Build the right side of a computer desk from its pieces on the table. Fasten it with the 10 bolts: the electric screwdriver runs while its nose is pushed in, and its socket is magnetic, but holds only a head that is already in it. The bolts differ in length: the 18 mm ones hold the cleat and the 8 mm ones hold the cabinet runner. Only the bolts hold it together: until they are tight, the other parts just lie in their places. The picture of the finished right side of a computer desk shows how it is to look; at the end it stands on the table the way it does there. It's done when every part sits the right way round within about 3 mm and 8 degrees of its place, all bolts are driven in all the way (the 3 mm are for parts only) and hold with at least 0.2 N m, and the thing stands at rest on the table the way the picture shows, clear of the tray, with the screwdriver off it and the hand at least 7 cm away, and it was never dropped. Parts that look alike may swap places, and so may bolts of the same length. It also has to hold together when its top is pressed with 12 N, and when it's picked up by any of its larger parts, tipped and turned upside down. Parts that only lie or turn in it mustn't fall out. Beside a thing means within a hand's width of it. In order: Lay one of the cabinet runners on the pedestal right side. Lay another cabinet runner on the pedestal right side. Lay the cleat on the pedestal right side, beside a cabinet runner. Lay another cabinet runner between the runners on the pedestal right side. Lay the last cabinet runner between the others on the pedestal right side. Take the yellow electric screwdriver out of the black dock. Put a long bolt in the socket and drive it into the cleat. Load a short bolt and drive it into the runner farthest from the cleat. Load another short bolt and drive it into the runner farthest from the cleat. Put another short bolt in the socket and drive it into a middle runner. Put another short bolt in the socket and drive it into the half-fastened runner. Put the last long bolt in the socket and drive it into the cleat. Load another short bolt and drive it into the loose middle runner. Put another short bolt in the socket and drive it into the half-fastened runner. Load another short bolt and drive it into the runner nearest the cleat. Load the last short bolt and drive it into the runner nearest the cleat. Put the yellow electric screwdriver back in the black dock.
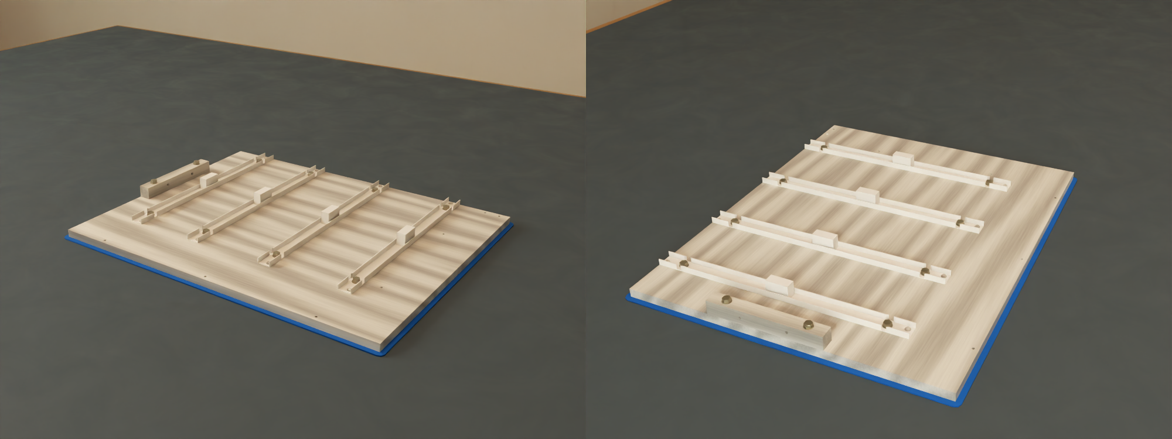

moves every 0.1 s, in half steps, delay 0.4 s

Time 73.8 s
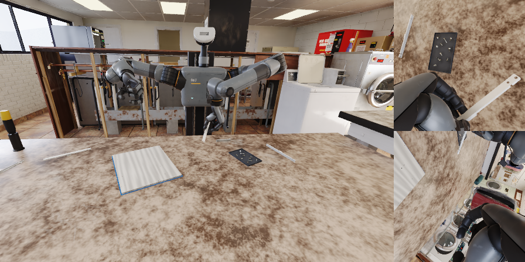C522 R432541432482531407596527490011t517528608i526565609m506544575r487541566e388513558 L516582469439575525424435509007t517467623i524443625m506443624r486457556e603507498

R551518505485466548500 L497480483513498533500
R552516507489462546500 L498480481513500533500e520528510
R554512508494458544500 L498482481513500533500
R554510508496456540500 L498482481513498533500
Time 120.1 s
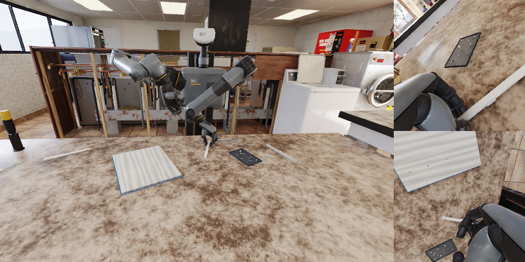C522 R487551446585544472475581552011t517528607i526565609m506544575r487541566e397504514 L520614489500600501402499521007t517467623i524443625m506444625r486457556e559509487

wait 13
R500500500 L502496501
R495506497496496498500 L502484501
R489514495492492498500 L501470503
R480522490488488497500 L500450504
R472530489485482495500 L496434500498500504500
R465536485478476494500 L482434487497498516500
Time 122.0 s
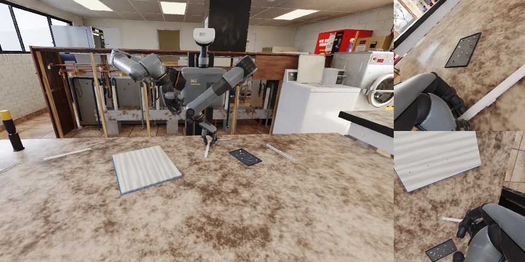C522 R486551445586544472474582551011t517528607i526565609m506544575r487541566e397504514 L520612489500600501402499521007t517467624i524443625m506444625r486457556e560508487

R456542481476474490500 L467444473494498530500
R454546475475472488500 L455460460492496545500
R457548475475472488500 L446476451490496553500
R456550476476472486500 L442488450488496556500
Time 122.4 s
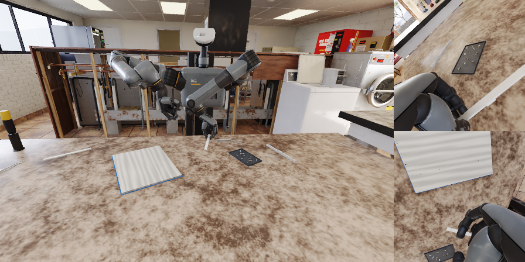C522 R481557443590538480472588537011t517528607i526565609m506544575r487541566e395507517 L518600488494600499402494521007t517467624i524443625m506444625r486457556e566500490

R458550477477472484500 L443496448487496558500e554518504
R461550479477472484500 L441500447487496558500
R464548478477470482500 L440500444486496560500
R464548478478472481500 L440502444485496559500
